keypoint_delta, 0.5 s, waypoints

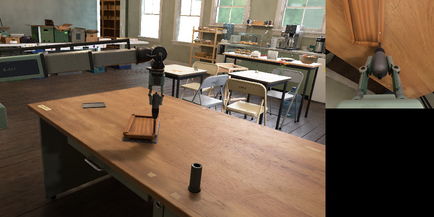R -11 369 1244, 0 100 0, 100 0 4, 34. Base. Camera 578, 2 31 95, 100 -6 0

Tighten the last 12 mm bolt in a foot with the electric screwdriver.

R501509499509499501489500500
